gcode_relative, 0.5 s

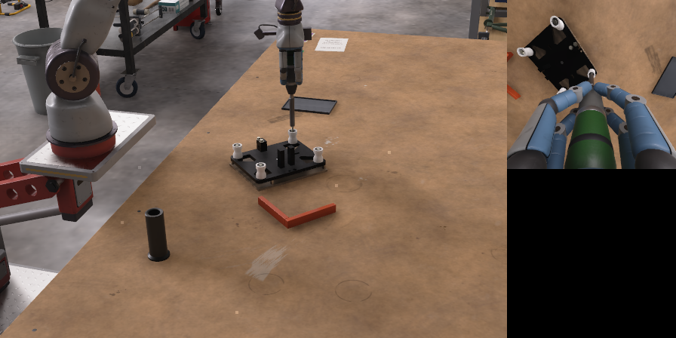R 761 272 206, 2 -1 -100, -23 97 -2, 2, tips 21 -7 144, 18 11 146, -18 6 145, -18 -6 145. Base. Camera 1272 -1524 928, -29 84 -46, 95 31 -4

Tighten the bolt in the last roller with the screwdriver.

G91 G1 X0.8 Y0.0 Z10.4 A0.0 B0.0 C0.0 S0.0
